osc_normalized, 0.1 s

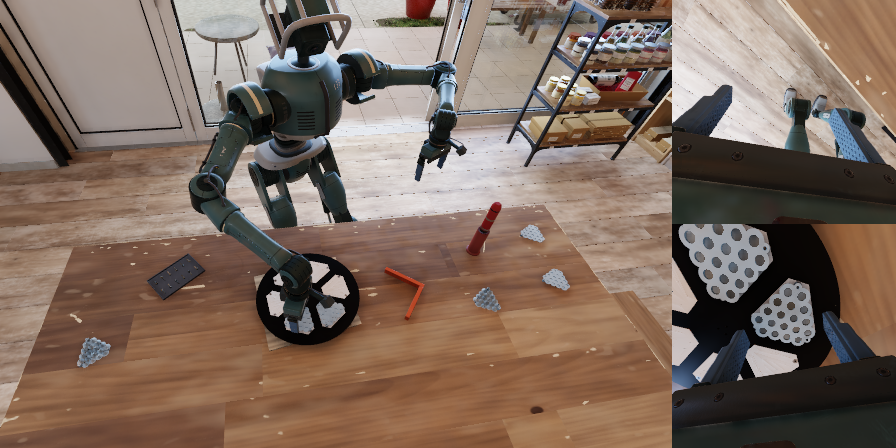R 546 -384 69, 0 0 -100, 64 -77 0, 84. L 400 280 152, 0 0 -100, 1 -100 0, 110. Base. Camera 955 -621 983, -50 43 -75, 62 79 4

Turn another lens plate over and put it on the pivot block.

[0.005, -0.013, 0.023, 0.000, -0.001, -0.025, -0.63, 0.000, 0.000, 0.000, 0.000, 0.000, 0.000, -1.00, 0.000, 0.000, 0.000]
